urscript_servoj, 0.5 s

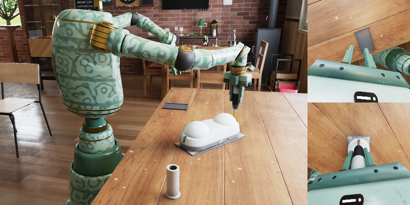R joints 78 29 -64 50 103 -112 24, 622 -312 165, 0 -1 -100, 50 -87 1, 30. L joints 115 40 -126 101 117 -52 4, 517 165 198, 15 -30 -94, -89 -46 0, 31. Torso joints 336. Base. Camera -41 -1303 542, 25 91 -32, 96 -27 -2
servoj([1.3651, 0.5055, -1.1143, 0.8764, 1.8011, -1.9568, 0.4125]) # right
rq_move(186) # right
servoj([2.0051, 0.6936, -2.2047, 1.7698, 2.0422, -0.9025, 0.0680]) # left
rq_move(184) # left
set_torso([0.336])
set_base([0.000, 0.000, 0.0000])

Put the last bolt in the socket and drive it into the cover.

servoj([1.3547, 0.4982, -1.1124, 0.8583, 1.7832, -1.9318, 0.3898]) # right
rq_move(255) # right
servoj([2.0041, 0.6916, -2.2038, 1.7664, 2.0447, -0.9037, 0.0666]) # left
set_base([0.000, 0.000, 0.0006])
